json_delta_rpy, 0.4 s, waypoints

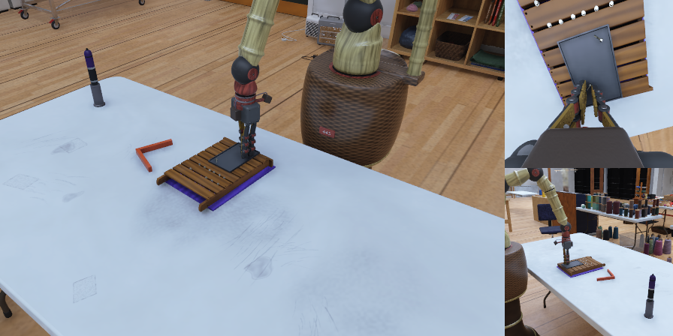R 476 -154 59, 1 0 -100, -32 -95 0, 11. Base. Camera 1427 565 828, -66 -48 -58, -59 81 0

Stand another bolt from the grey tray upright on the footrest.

{"arm": {"position": {"x": -0.6, "y": 0.2, "z": -2.3}, "rotation": {"roll": -0.1, "pitch": 0.0, "yaw": 0.0}, "grip": 0.05}, "base": {"forward": 0.2, "left": 0.1, "turn_left": 0.0}}
